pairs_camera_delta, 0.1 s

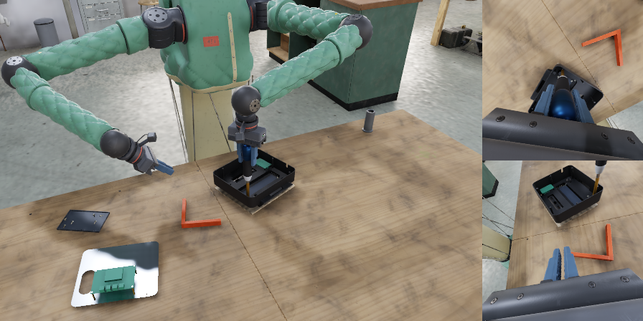R -245 33 1306, 68 40 62, 40 51 -77, 7. L 20 -2 1231, 2 82 57, -89 -24 39, 34. Camera 913, -2 -82 -57

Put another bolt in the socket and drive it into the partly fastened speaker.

R: position x=+0 y=+0 z=+0 grip=+1 | L: position x=+0 y=+1 z=+0 grip=-34
